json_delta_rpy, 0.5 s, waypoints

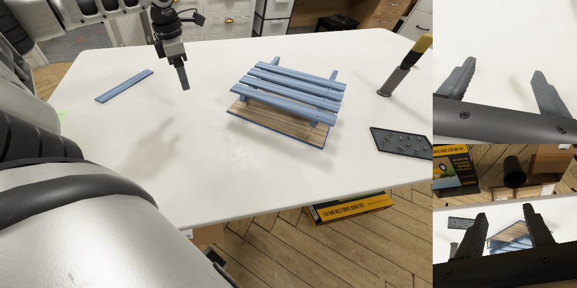R 375 -302 184, 25 43 -86, -86 50 0, 47. L 433 447 115, 11 -8 -99, -57 -82 0, 74. Base. Head 39 49. Camera 100 49 402, 51 41 -76, 63 -78 0

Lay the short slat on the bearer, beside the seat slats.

{"right": {"position": {"x": -0.2, "y": -0.1, "z": -0.1}}, "left": {"position": {"x": -53.7, "y": 98.1, "z": -20.0}, "rotation": {"roll": -1.2, "pitch": -1.9, "yaw": 14.6}, "grip": 0.72}, "head": {"pan": -0.7, "tilt": 0.0}}
